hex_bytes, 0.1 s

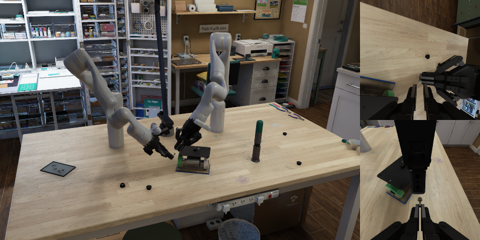R -44 752 1338, 66 71 24, 35 0 -94, 3. L 7 714 1361, -54 82 -20, -77 -58 -29, 13. Camera 891, 0 39 92, 100 -1 0

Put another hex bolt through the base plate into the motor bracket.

800800800800800800F7E81B802840800800800D87
